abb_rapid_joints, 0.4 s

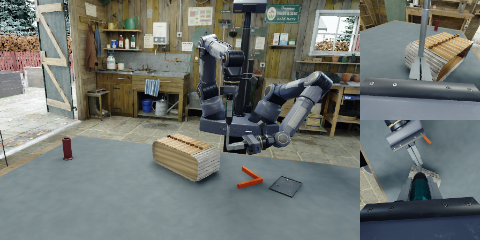R joints -26 44 -6 64 -14 80 -59, 554 -52 308, 0 3 -100, 99 -12 0, 31. L joints 15 65 18 91 75 45 26, 551 -41 153, 23 -96 -18, -97 -24 0, 1. Torso joints 531. Base. Camera 1608 -47 567, -94 -20 -28, -21 98 3
T_ROB_R: MoveAbsJ [-26.0,44.2,-6.0,63.6,-13.5,79.6,-58.6], vmax, fine, tool0;
T_ROB_R: g_MoveTo 30.7;
T_ROB_L: MoveAbsJ [14.7,65.1,17.5,91.1,75.5,45.1,26.4], vmax, fine, tool0;
T_ROB_L: g_MoveTo 1.3;
Set_torso [531.3];
Set_base [0.0,0.0,0.0];

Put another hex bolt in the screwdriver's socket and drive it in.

T_ROB_R: MoveAbsJ [-26.3,43.9,-6.5,63.8,-13.2,79.4,-55.6], vmax, fine, tool0;
T_ROB_R: g_MoveTo 0.0;
T_ROB_L: MoveAbsJ [14.7,65.1,17.5,91.1,75.5,45.1,26.3], vmax, fine, tool0;
T_ROB_L: g_MoveTo 0.0;
